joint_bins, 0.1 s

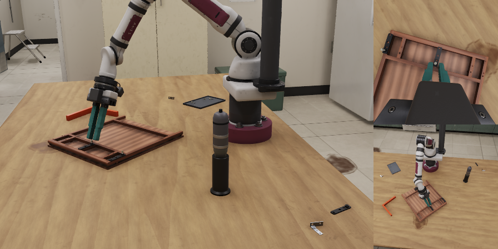R joints 6 44 104 47 32 -115, 469 40 805, 28 34 -90, 79 -62 1, 13. Camera 360 1285 1254, -13 -94 -33, -99 14 -2

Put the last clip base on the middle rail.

128 123 129 120 132 135 42
